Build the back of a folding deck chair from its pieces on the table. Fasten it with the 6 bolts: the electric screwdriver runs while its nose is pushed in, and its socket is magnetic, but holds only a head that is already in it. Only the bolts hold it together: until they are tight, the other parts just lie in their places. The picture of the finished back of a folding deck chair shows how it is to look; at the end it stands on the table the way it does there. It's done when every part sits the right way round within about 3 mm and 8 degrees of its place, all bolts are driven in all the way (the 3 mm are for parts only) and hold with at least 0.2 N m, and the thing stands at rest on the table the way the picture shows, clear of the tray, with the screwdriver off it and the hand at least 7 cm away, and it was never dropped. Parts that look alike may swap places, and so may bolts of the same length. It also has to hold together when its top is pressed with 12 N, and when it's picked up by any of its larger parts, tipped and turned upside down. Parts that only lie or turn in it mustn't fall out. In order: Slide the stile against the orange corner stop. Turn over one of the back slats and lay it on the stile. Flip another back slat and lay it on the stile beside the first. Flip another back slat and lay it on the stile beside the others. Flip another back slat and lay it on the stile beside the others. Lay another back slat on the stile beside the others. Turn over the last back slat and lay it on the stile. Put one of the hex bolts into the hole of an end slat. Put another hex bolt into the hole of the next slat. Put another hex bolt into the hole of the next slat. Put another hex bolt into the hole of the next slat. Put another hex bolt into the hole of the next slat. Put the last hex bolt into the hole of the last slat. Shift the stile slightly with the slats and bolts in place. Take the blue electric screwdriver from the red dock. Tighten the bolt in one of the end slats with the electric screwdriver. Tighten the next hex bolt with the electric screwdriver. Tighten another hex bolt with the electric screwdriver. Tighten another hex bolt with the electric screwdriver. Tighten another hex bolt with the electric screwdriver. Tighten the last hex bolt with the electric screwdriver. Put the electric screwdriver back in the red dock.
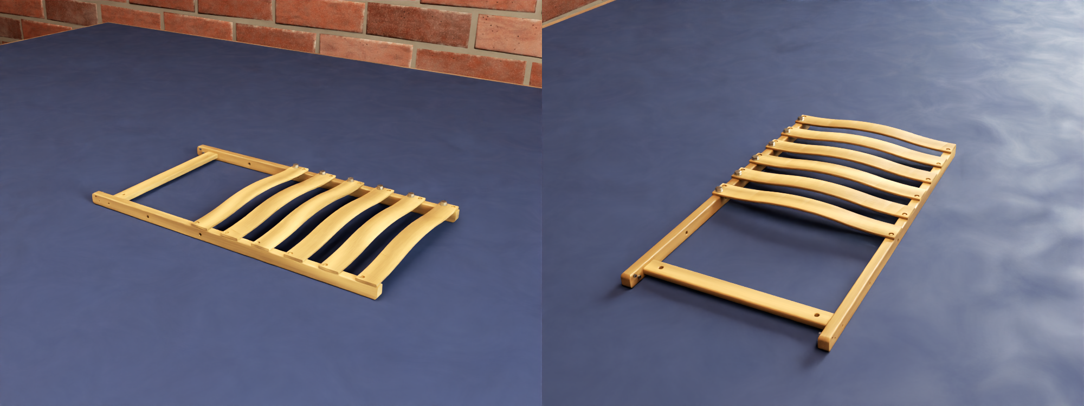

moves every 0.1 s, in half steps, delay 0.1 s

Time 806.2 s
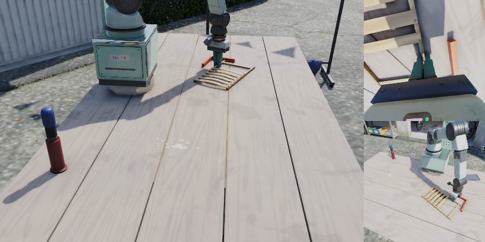C529 R542659674500600500415500552007e516527652

R501502507
R503500508
R503500508
R499500499
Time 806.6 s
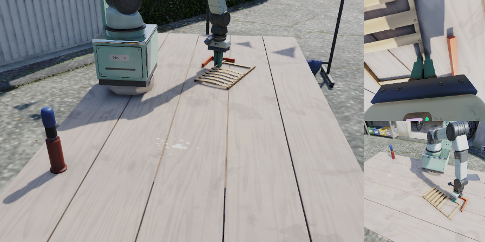C529 R543659676500600500415500552007e516527652

hold
hold
hold
hold
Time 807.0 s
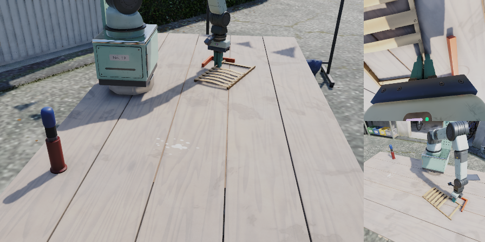C529 R543659676500600500415500552007e516527652

hold
hold
R499502499
R499504499
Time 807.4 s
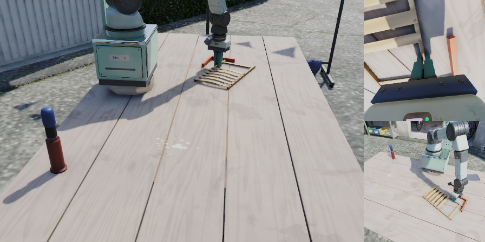C529 R543659676500600500415500552007e516527652

hold
hold
hold
hold
